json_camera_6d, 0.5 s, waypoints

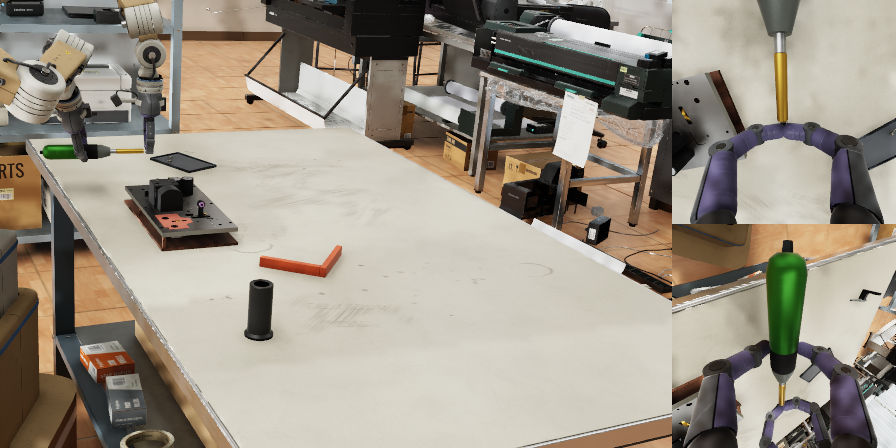R -575 -170 2192, 1 62 78, -17 -77 62, 27, tips 0 -22 145, 0 21 146. L -435 -164 2235, -8 94 33, -25 -34 91, 0, tips 0 6 129, 0 -7 130. Base. Camera 1457, 8 -94 -33
{"right": {"position": [-0.575, -0.170, 2.192], "rotation": [-0.986, 0.138, -0.094, -0.167, -0.769, 0.617], "gripper": 0.027, "thumb": [0.000, -0.022, 0.145], "index": [0.000, 0.021, 0.146]}, "left": {"position": [-0.435, -0.164, 2.235], "rotation": [-0.965, 0.008, -0.262, -0.249, -0.338, 0.908], "gripper": 0.000, "thumb": [0.000, 0.006, 0.129], "index": [0.000, -0.007, 0.130]}, "base": [0.000, 0.000, 0.000]}

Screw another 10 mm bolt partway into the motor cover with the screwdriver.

{"right": {"position": [-0.575, -0.171, 2.192], "rotation": [-0.986, 0.137, -0.094, -0.166, -0.769, 0.617], "gripper": 0.012, "thumb": [0.000, 0.007, 0.132], "index": [0.000, -0.018, 0.125]}, "left": {"position": [-0.437, -0.164, 2.234], "rotation": [-0.965, 0.007, -0.262, -0.249, -0.338, 0.907], "gripper": 0.000, "thumb": [0.000, 0.004, 0.128], "index": [0.000, -0.001, 0.127]}, "base": [0.000, 0.000, 0.000]}
